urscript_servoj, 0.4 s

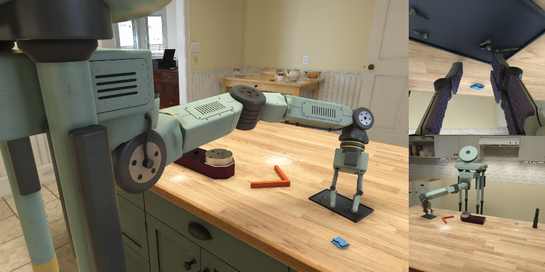R joints -7 95 111 48 44 99 -54, 751 -224 795, -55 -16 -82, 28 -96 0, 40. Torso joints 621. Base. Camera -3 -406 1222, 69 65 -32, 68 -73 -1
servoj([-0.1159, 1.6616, 1.9375, 0.8341, 0.7608, 1.7322, -0.9383])
rq_move(169)
set_torso([0.621])
set_base([0.000, 0.000, 0.0000])

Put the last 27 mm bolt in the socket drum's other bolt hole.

servoj([-0.1045, 1.6567, 1.9387, 0.8037, 0.7635, 1.7443, -0.9259])
